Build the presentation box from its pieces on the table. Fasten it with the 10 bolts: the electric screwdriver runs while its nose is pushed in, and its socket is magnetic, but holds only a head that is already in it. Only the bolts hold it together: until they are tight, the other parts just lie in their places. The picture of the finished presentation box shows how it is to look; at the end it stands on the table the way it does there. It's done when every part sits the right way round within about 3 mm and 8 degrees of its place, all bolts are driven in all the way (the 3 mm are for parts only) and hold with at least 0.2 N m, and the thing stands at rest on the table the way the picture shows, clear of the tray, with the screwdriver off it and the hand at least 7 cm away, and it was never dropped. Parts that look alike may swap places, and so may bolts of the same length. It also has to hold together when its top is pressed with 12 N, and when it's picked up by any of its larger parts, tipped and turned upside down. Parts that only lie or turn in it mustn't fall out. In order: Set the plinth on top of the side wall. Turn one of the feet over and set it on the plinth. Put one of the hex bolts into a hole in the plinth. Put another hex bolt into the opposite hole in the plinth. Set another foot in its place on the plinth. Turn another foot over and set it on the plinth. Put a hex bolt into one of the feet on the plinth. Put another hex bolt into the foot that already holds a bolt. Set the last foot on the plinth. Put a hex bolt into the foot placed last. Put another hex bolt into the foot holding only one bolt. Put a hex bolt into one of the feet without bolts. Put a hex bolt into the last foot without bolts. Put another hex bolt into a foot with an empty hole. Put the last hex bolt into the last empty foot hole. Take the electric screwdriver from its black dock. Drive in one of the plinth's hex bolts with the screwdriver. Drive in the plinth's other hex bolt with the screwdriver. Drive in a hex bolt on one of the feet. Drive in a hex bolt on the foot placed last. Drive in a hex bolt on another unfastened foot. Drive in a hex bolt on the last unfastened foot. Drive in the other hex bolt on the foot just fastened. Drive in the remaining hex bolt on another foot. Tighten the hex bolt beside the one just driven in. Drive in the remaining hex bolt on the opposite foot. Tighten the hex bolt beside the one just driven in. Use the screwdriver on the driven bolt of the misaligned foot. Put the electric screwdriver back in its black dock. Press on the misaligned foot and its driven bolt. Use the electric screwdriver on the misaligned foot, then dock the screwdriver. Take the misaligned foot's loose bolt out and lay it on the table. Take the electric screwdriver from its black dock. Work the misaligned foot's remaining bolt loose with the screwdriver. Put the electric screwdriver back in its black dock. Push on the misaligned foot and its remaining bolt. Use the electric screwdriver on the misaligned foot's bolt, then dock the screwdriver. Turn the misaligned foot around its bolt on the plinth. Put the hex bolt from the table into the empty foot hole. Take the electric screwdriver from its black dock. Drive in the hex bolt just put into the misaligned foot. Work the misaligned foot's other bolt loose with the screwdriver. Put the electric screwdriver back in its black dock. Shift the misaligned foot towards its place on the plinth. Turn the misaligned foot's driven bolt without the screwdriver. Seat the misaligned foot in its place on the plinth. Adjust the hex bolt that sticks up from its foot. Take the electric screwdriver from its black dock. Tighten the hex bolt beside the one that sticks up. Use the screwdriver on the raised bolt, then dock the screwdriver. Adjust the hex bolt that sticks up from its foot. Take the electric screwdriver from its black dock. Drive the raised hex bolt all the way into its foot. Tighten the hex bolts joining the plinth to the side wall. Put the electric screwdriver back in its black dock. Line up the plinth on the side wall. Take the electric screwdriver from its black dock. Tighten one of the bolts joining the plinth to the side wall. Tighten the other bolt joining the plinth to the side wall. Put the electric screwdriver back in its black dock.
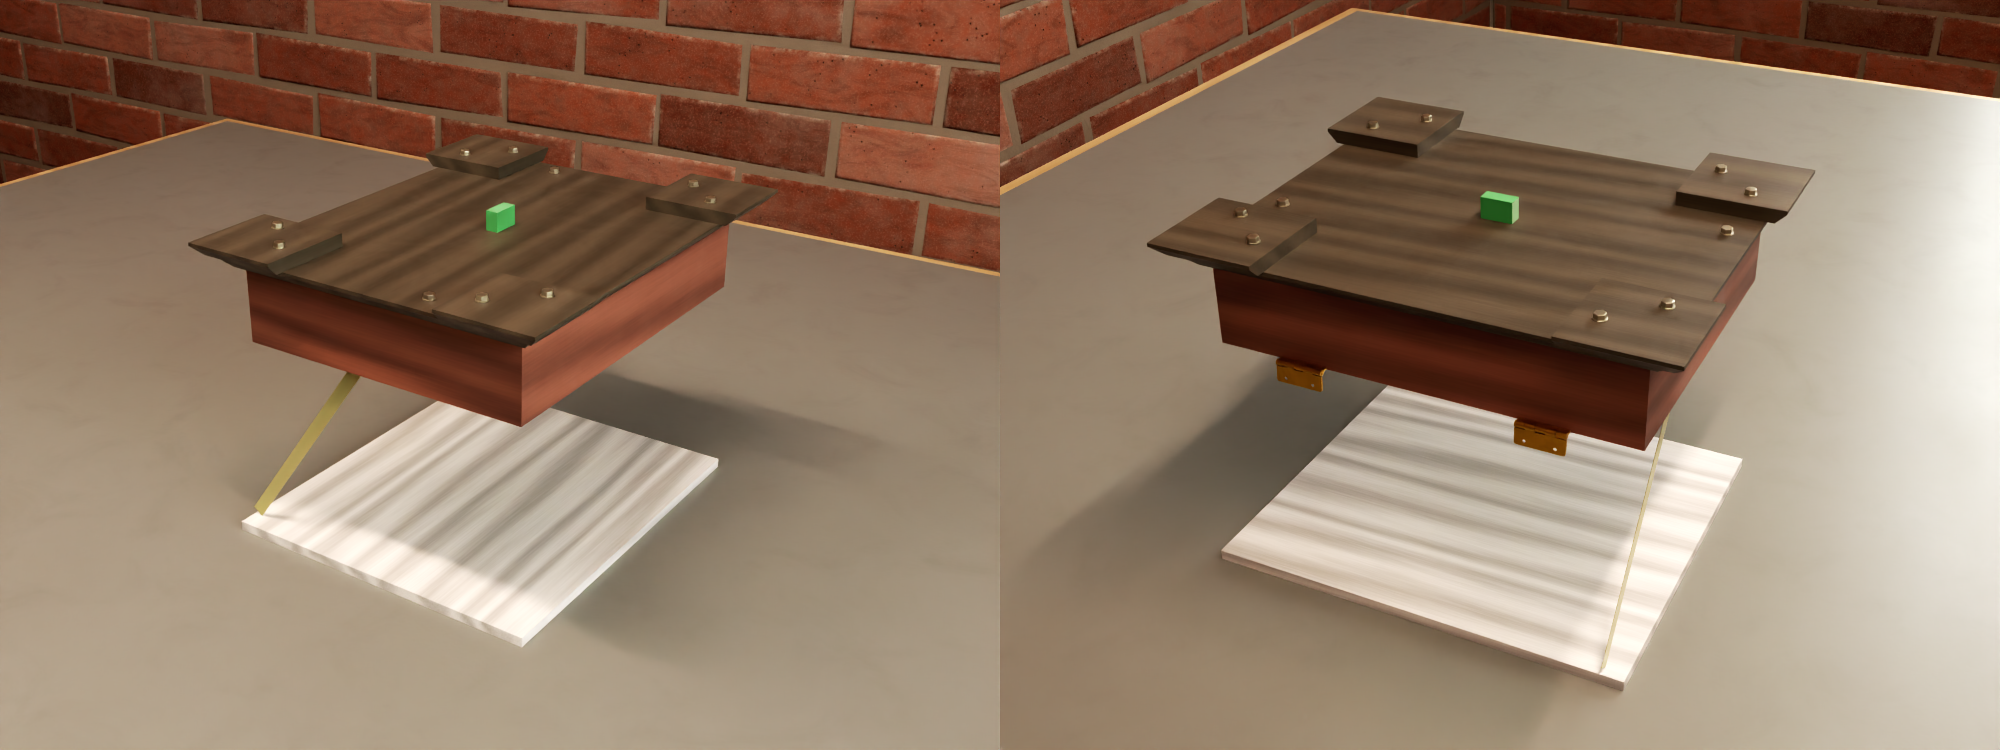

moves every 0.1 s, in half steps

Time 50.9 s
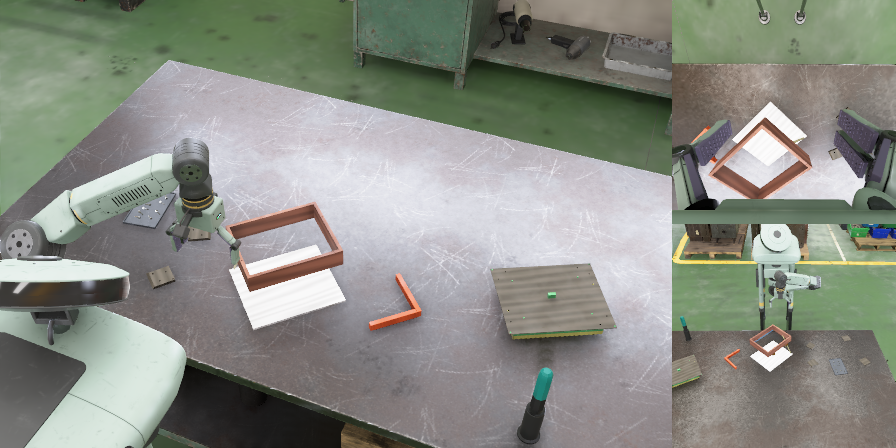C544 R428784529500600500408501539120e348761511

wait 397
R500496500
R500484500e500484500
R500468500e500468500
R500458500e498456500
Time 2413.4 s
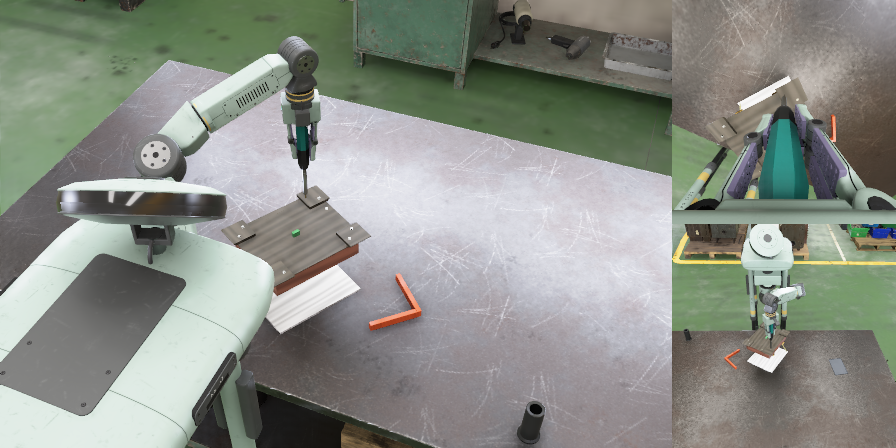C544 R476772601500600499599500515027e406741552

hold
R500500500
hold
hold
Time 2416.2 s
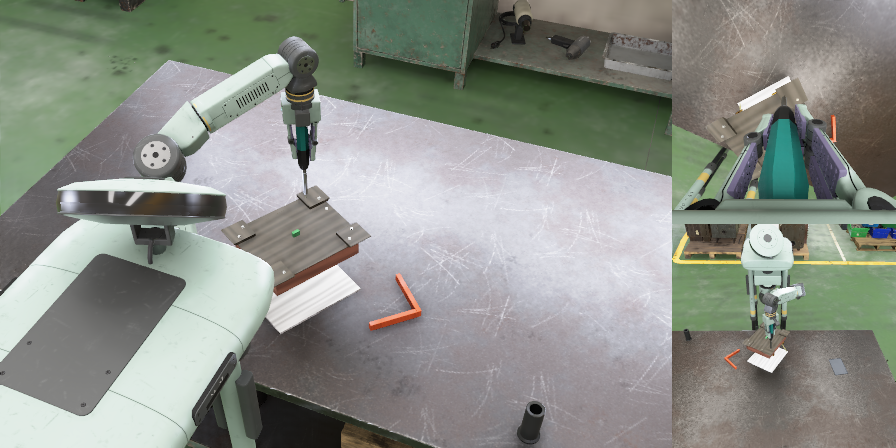C544 R476773601500600499599500515027e406741552

hold
hold
hold
hold
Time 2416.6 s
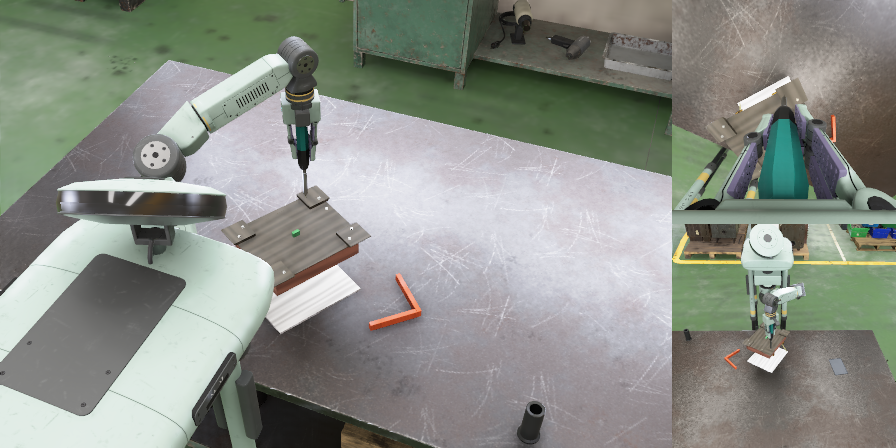C544 R476773601500600499599500515027e406741552

hold
hold
hold
hold
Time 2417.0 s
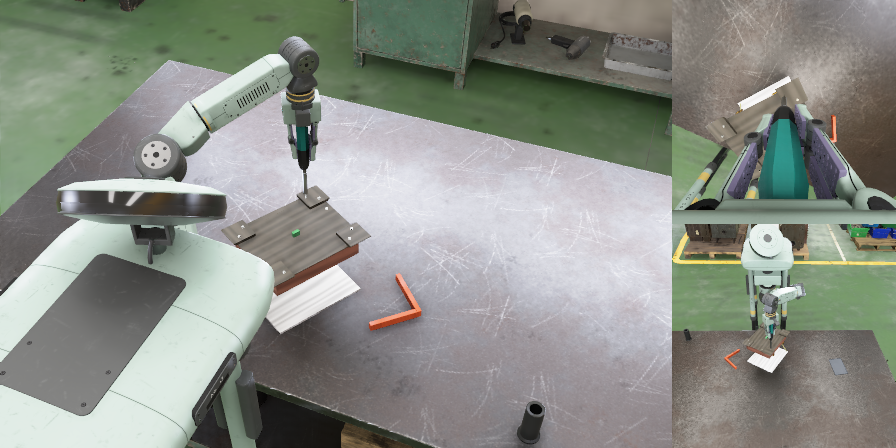C544 R476773601500600499599500515026e406741552

hold
hold
hold
hold
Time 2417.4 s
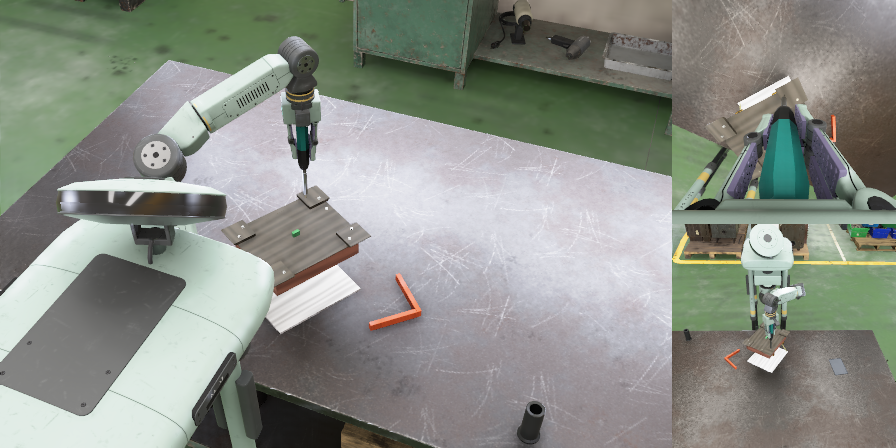C544 R476773601500600500599500515027e406741552

hold
hold
hold
hold
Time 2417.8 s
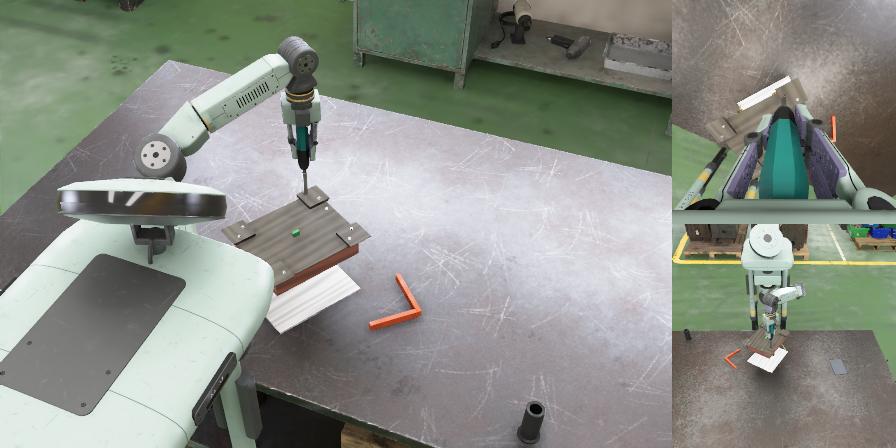C544 R476773601500600499599500515027e406741552

R500502500
R500500500
hold
hold
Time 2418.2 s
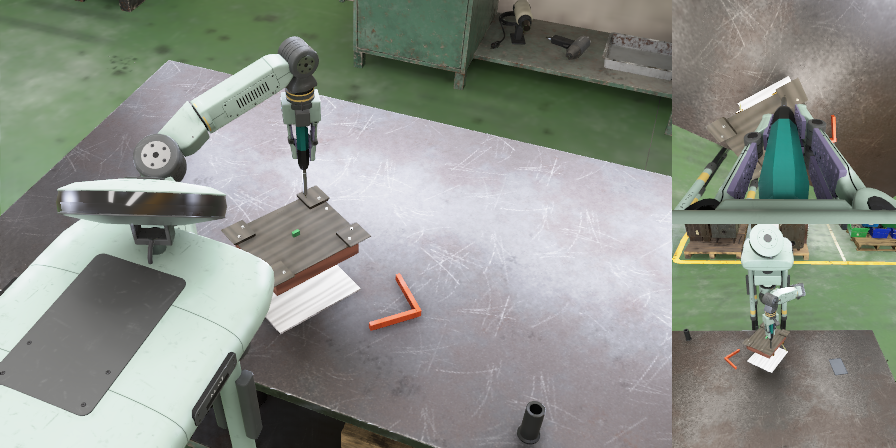C544 R476773601500600500599500515026e406741552

hold
hold
hold
hold
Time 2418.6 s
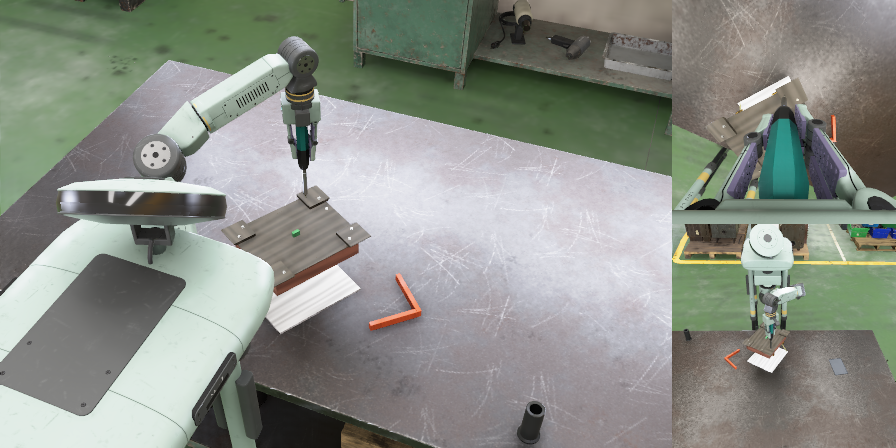C544 R476773601500600499599500515027e406741552

hold
hold
hold
hold
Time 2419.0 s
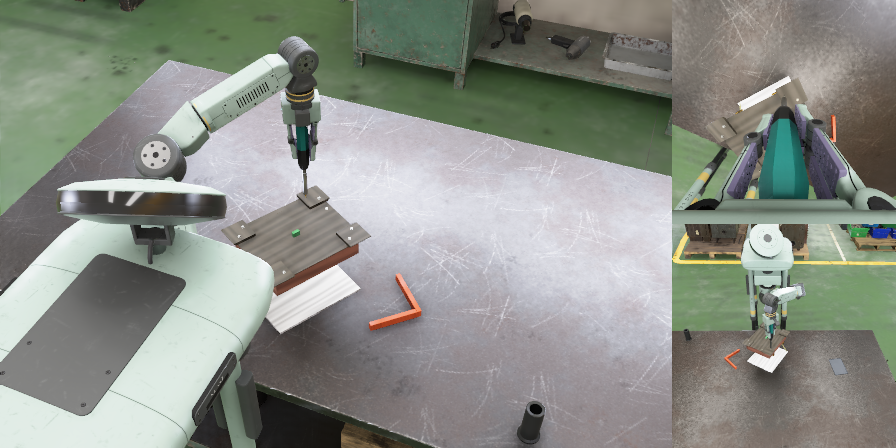C544 R476773601500600500599500515026e406741552

hold
hold
hold
hold
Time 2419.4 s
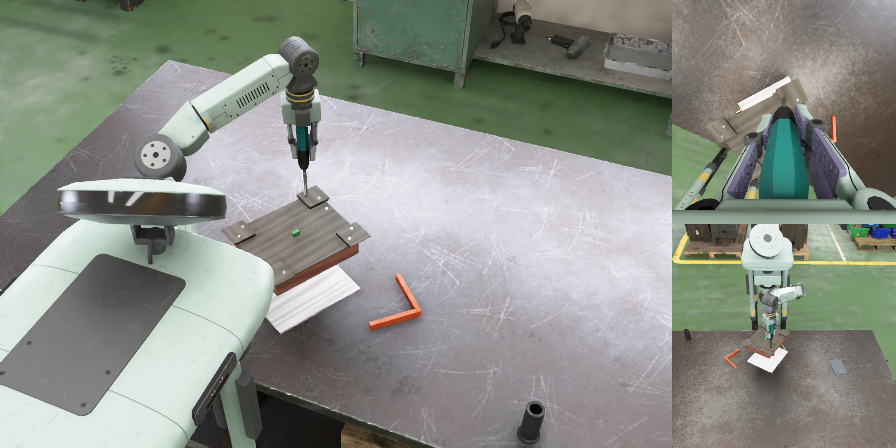C544 R476773601500600500599500515027e406741552

hold
hold
hold
hold
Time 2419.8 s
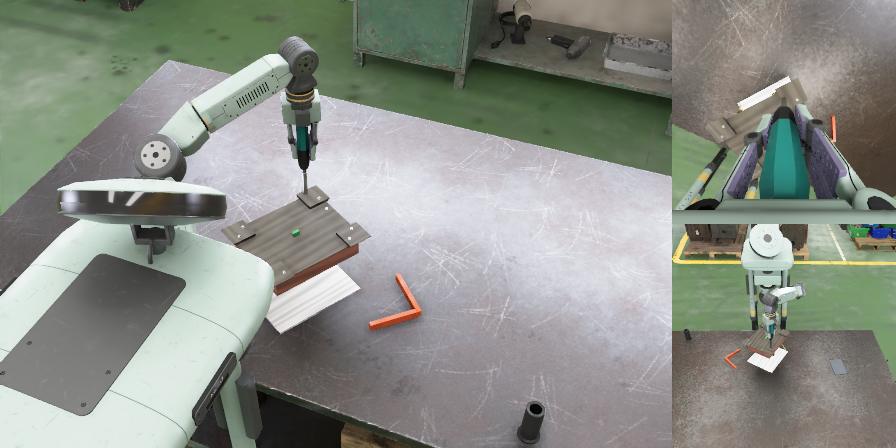C544 R476773601500600500599500515027e406741552

hold
hold
R500500500498512500500
R502500500498530500500
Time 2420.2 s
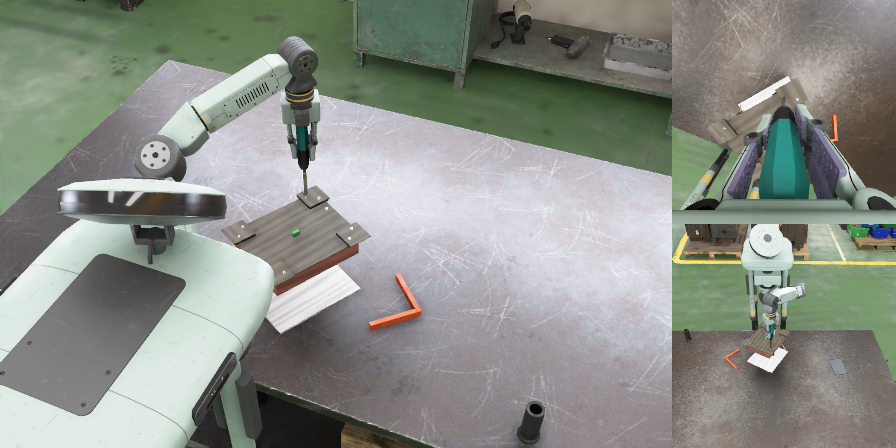C544 R476772601500600499600500509027e406741552

R502502500498540500500
R500502498500544500500
R499502496500546500500
R500502498500546500500
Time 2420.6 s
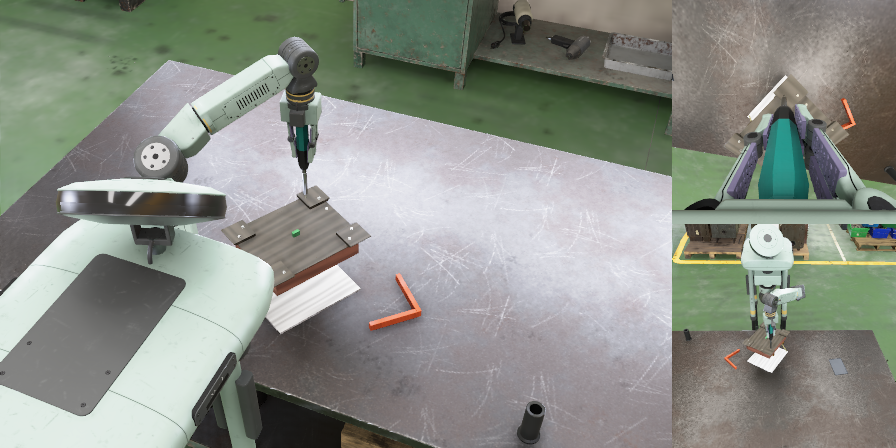C544 R476773601500600500598500482027e406744553

R500502500498546500500
R500500500498544500500
R500498500500544500500
R500498500500544502500
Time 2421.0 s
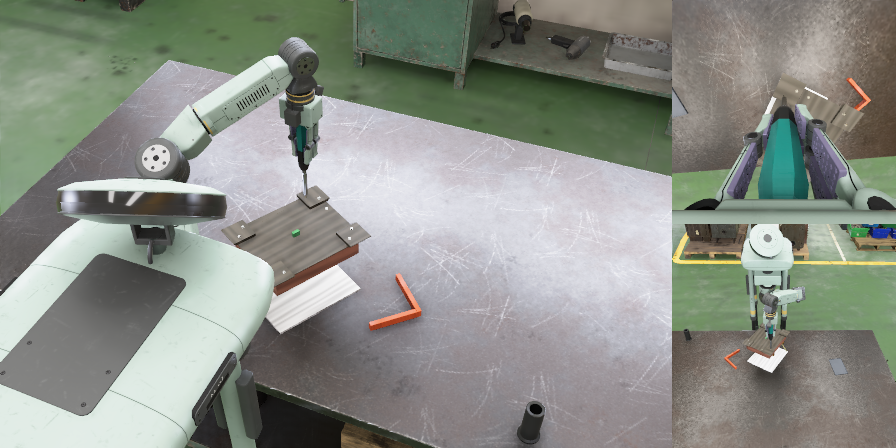C544 R476773601500600500586500448027e406746555

R500498500500544500500
R500498500500544500500
R500498500500544500500
R500498500500544500500
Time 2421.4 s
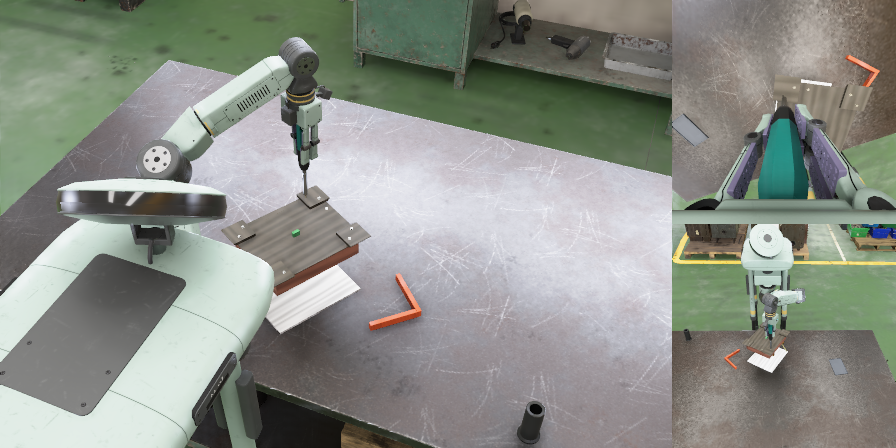C544 R476773601500600500565500424027e407748556

R498498500500532500500
hold
R500498500500504502500
hold
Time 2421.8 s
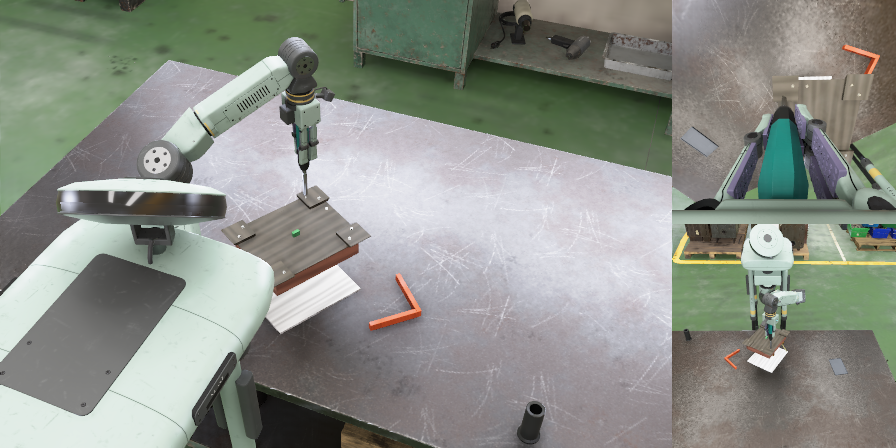C544 R476773601500600499557500418027e407749556

hold
hold
R498498498
hold
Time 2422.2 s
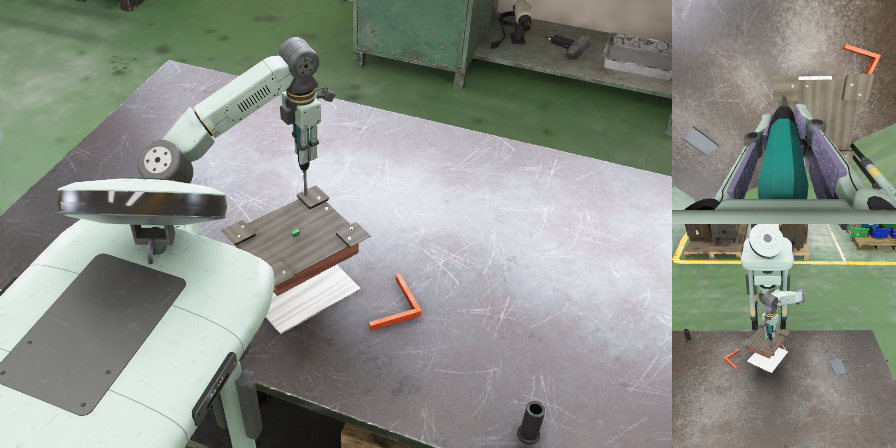C544 R476773601500600500557500418027e407749556

hold
hold
hold
hold
